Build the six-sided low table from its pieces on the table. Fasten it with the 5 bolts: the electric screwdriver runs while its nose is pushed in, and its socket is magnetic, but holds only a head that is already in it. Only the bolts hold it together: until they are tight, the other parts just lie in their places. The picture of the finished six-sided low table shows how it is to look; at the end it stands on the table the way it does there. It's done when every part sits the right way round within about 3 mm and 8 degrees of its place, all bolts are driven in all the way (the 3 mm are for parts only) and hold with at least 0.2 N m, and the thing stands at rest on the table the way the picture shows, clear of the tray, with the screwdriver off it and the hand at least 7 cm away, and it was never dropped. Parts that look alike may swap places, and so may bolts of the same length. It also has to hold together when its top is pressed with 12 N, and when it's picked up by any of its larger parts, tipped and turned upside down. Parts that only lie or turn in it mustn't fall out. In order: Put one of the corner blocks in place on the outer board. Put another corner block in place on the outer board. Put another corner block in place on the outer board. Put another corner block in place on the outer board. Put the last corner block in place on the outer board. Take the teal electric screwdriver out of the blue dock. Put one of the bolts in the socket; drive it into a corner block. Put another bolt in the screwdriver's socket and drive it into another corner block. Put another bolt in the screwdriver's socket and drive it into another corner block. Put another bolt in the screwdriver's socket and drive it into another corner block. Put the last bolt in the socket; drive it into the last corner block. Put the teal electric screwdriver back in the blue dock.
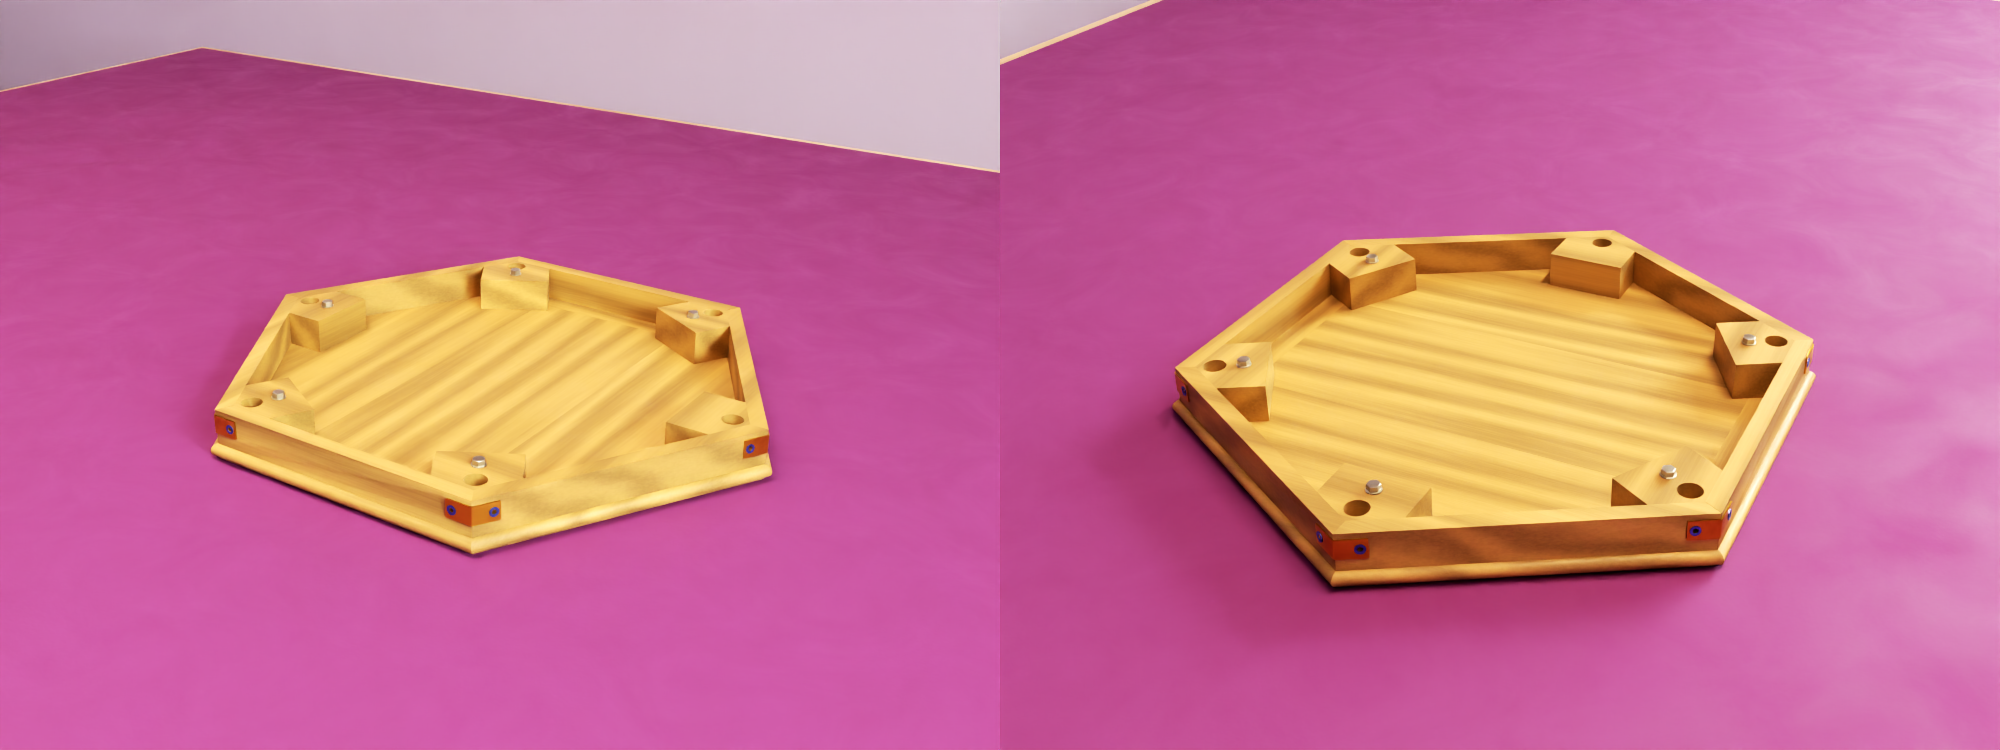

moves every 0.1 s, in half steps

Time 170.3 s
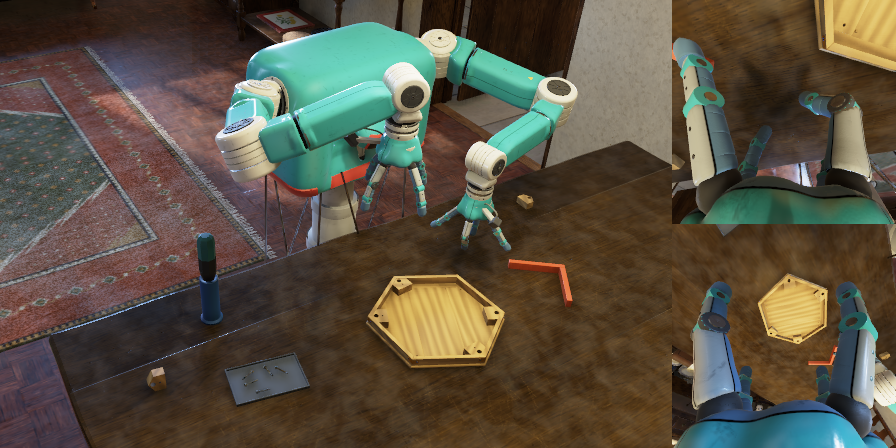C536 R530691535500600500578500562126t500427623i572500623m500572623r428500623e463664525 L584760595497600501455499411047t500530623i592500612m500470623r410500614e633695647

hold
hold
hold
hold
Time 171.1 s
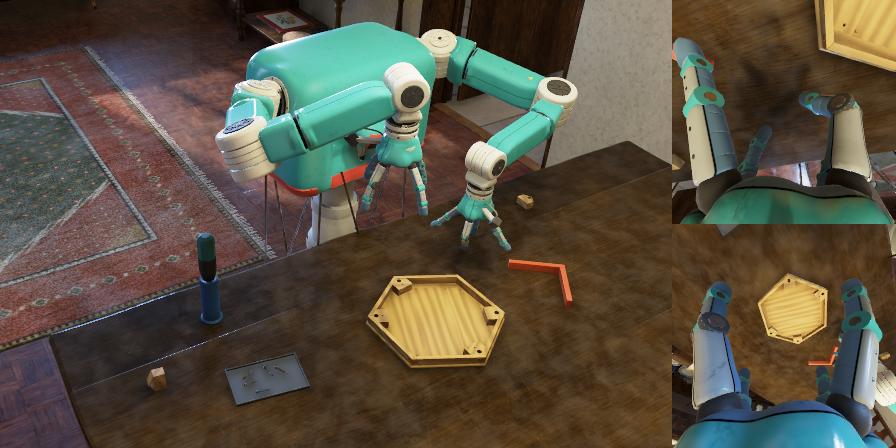C536 R530691535500600500578500562126t500427623i576500621m500572623r424500621e463664525 L584760595497600501455499411047t500530623i592500612m500470623r410500614e633695647

Ri514500491r486500491
Ri510500493r490500493
Ri508500494r492500494
hold
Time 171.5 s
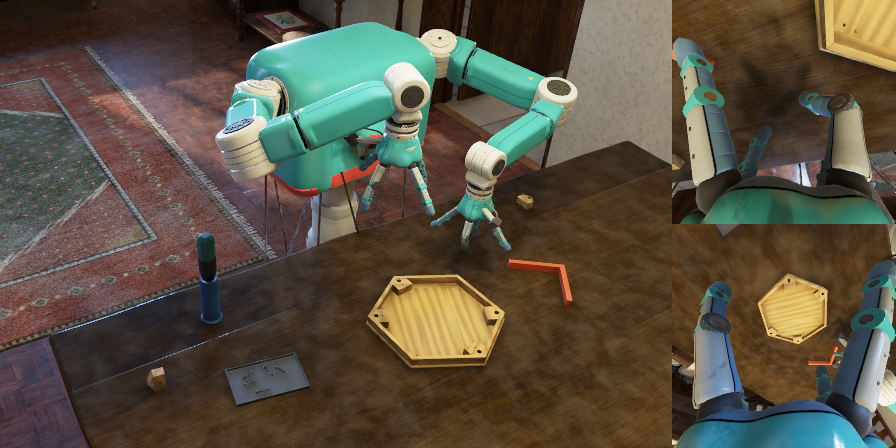C536 R530691535500600500578500562126t500427623i594500610m500572623r406500610e463664525 L584760595497600501455499411047t500530623i592500612m500470623r410500614e633695647

hold
R490500500500496500500t500506500m500494500 L505496507500498500500t500503500m500497500
R467514489498488499500t500512500m500488500e456492501 L520494526500490500500
R444528481498482499500t500512500e425484504 L535494549500480500500t500503500m500497500
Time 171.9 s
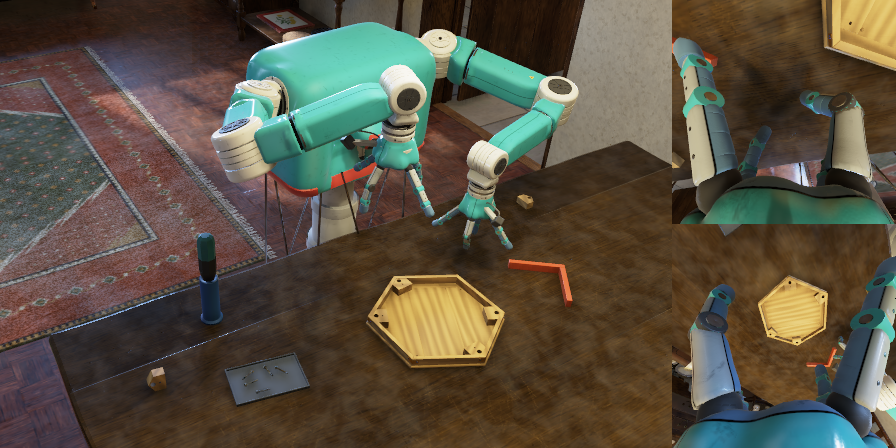C536 R529692534500600500576500564125t500431624i597500608m500569624r403500608e459663525 L585760596497600501457500410050t500532623i592500612m500469623r410500614e635695650

R426538474500478500500t500510499m500490499e407482511 L547496566498474499500
R420546469500474500500t500507500m500489500 L554500574500470497500
R418548465500472500500t500505500m500489500e408512516 L557500573501468498500
R419548464500472500500t500505500m500488500 L555496572502468501500
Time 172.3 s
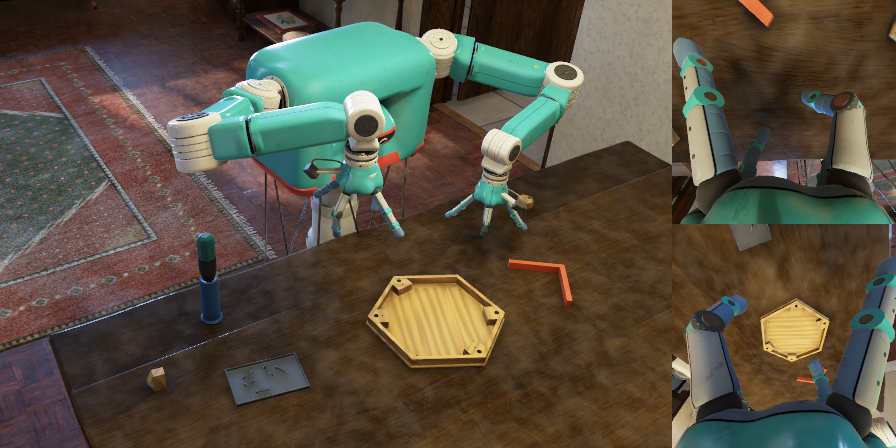C536 R510703527500600500562500579096t500444623i597500608m500553623r403500608e439663528 L598760612498600500479500402054t500534623i592500612m500466623r410500614e642693668

R418546465500472500500t500505500m500489500 L556492575500468500500
R416548467500472500500t500507500m500488500 L559492577501466498500
R414550467500472500500t500508500m500488500 L557496576501468498500
R415550466500474500500t500508500m500488500 L556498575501468498500
